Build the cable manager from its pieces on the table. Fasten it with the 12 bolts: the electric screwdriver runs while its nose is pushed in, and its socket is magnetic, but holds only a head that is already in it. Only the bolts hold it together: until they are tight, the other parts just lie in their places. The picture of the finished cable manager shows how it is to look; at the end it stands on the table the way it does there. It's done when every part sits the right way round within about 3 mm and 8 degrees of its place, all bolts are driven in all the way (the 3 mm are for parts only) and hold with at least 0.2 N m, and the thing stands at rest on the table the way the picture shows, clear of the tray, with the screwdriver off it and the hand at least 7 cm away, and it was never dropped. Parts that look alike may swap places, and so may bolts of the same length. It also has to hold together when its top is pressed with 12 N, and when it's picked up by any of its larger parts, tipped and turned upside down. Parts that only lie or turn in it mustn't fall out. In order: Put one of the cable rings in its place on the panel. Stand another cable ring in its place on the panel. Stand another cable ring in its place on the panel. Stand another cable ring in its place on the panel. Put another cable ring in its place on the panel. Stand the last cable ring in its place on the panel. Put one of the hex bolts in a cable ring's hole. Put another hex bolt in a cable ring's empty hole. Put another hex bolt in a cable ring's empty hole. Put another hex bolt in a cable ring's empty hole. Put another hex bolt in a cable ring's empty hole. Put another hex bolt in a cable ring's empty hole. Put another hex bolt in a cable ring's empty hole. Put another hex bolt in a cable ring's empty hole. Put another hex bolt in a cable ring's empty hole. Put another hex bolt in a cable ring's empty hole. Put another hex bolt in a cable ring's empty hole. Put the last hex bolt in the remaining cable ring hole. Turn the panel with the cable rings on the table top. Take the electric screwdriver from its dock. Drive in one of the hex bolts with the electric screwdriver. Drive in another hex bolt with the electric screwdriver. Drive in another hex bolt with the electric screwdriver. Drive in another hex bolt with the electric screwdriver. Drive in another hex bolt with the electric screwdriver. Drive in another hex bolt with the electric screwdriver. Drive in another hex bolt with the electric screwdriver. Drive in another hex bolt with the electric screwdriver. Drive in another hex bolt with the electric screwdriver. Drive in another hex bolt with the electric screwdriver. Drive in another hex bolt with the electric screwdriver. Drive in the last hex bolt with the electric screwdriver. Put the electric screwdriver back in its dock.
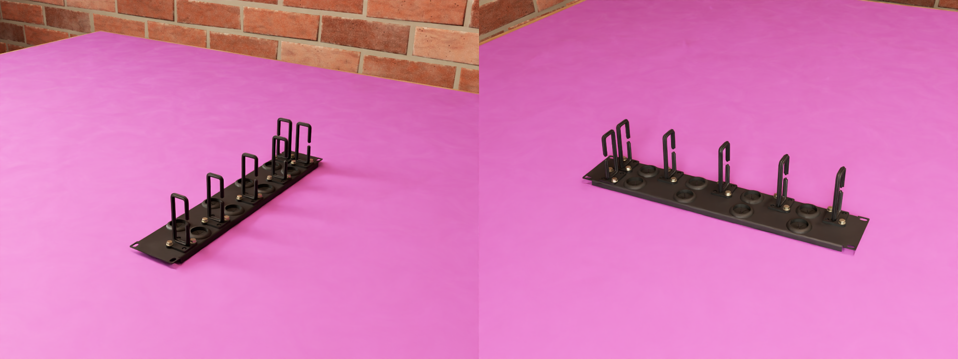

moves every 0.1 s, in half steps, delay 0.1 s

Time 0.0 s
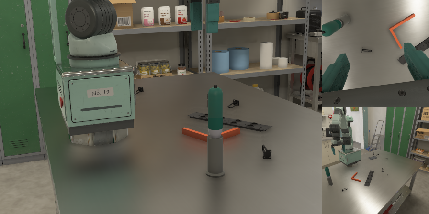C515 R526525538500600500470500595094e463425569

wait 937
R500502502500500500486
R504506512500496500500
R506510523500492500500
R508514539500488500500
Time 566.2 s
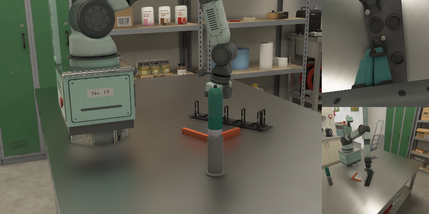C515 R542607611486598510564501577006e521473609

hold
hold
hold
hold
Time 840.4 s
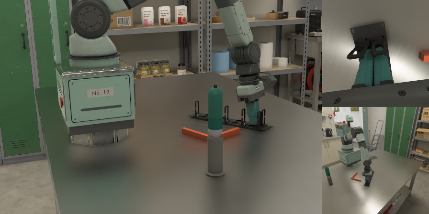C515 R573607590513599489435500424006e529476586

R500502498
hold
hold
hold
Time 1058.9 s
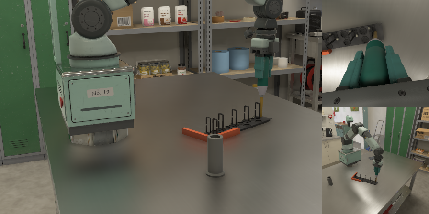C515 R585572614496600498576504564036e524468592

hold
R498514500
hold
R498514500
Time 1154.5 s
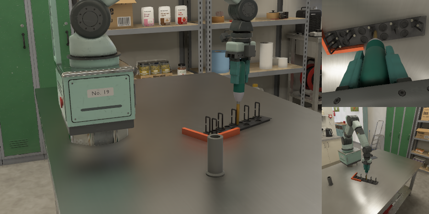C515 R561572596495600496576507565036e513452585

R528506522483502523500
R532510527480502525500
R535510529478500526500
R535512529478500526500
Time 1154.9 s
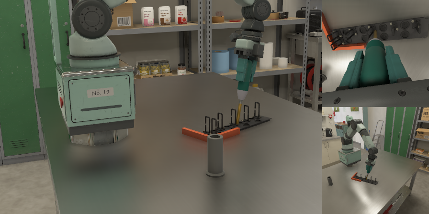C515 R567573601477596482573529561036e522466595

R532510525481500523500
R519498517
R503480508
R493452497507500491500
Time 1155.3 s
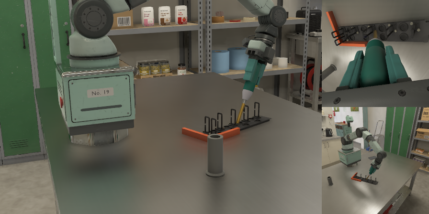C515 R572574605465590472569544558036e527477600

R484430488515500481500
R477416479520500475500
R468418475522500472500e422384439
R454432466524500472500
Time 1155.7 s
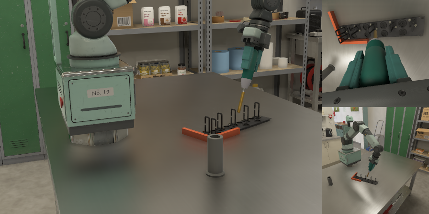C515 R568559602479596483574527562035e513454591

R441456460524500474500
R435482461521500477500
R440506467515500481500
R458532478510500488500
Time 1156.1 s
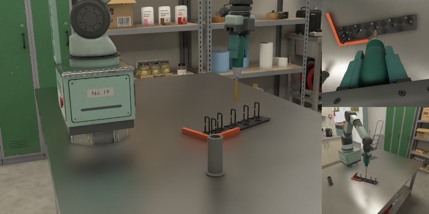C515 R556552594499600500577501564036e496438580

R482552489505500493500
R498558498
R504554501
R505538503
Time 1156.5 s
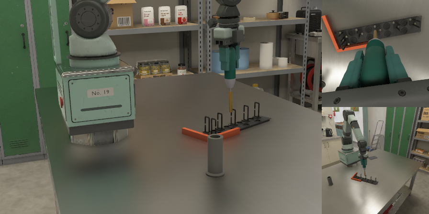C515 R552562592504600503576495564036e499440579

R504520501
R502508500
hold
R500498500
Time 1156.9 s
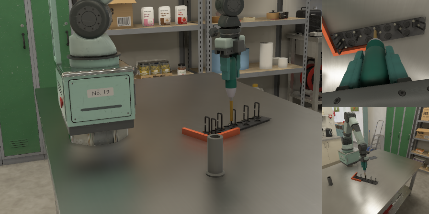C515 R553568593503600503576495564036e504444580

hold
hold
hold
hold
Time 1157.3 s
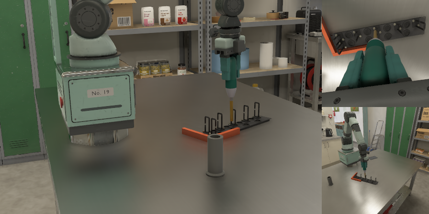C515 R553568593504600503576495564036e504444580

hold
hold
hold
hold
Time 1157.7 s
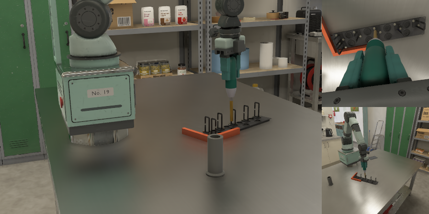C515 R553568593503600503576495564036e504444580

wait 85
R498498500
R496500503
R495502505
R495502507
R495502505
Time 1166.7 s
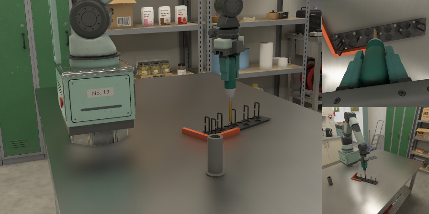C515 R552569593504600503576495564036e504444580

R496502503
R500504500
R500504500
R500502498
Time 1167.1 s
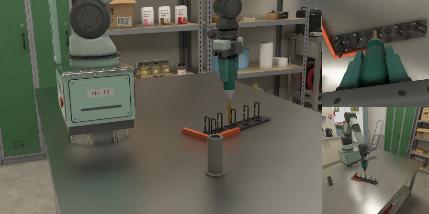C515 R552570594503600503576495564036e505444581

R498502500
R498504500
R500506500
R500508498
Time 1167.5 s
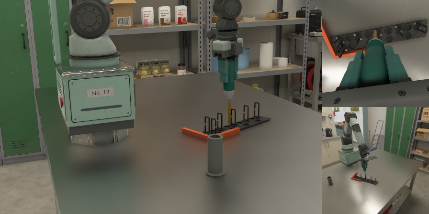C515 R552570594504600503576495564036e505445581

R500510498
R498510498
R498510500
R500510502
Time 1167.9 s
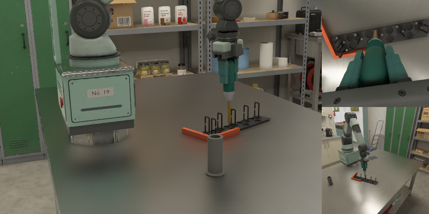C515 R552571593503600503576496564036e505445581

hold
R498512498
hold
R498510498
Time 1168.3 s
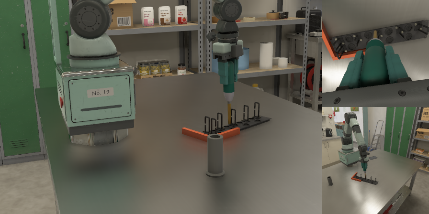C515 R552572594504600504576495564036e506445581

hold
hold
hold
hold
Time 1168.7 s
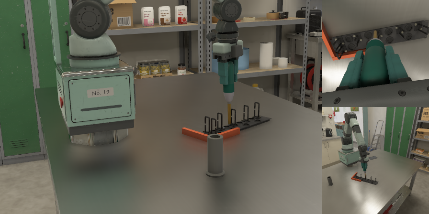C515 R552572594504600504576495564036e506445581

hold
hold
hold
hold
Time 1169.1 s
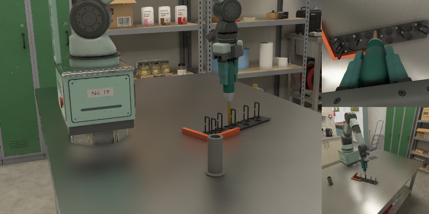C515 R552572594504600504576495564036e506445581

hold
hold
R498508500
hold
